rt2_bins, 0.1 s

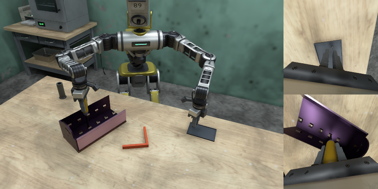R 500 -338 163, 0 0 -100, 98 -17 0, 31. L 562 246 38, 1 0 -100, -62 78 -1, 13. Base. Camera 1357 -155 824, -81 11 -58, 13 99 1

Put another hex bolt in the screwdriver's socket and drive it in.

0 128 128 128 128 128 128 255 128 128 128 128 128 128 226 128 128 128
